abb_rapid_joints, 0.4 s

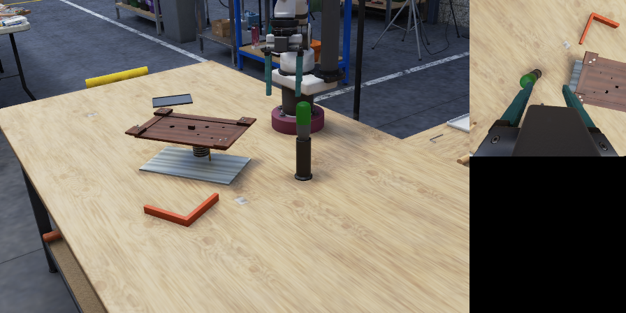R joints -46 0 120 -16 57 -10, 235 239 236, 14 13 -98, 66 -75 -1, 62. Camera 957 1205 667, -45 -77 -45, -84 53 -6
MoveAbsJ [-46.1,0.5,119.9,-16.2,56.8,-9.7], vmax, fine, tool0;
g_MoveTo 62.1;

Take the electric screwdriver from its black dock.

MoveAbsJ [-53.8,-0.1,123.3,-13.7,52.2,-13.4], vmax, fine, tool0;
